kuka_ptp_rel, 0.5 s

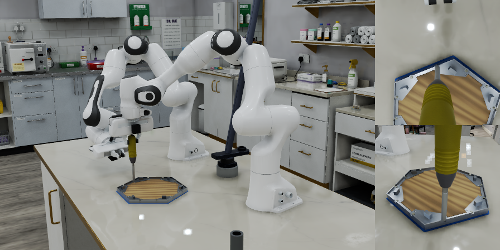R joints -57 37 47 141 49 60 26, 434 -233 100, -20 94 -26, 98 21 0, 9. L joints -74 -28 124 117 33 49 -52, 420 -109 196, 0 -3 -100, -99 -13 0, 34. Camera 1062 1658 707, -45 -86 -23, -89 46 -2

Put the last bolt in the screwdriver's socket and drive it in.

R: GRIP(9.7)
L: PTP_REL {A1 -0.18, A2 -0.34, A3 0.22, A4 0.04, A5 0.41, A6 -0.22, A7 -0.27}
L: GRIP(27.1)
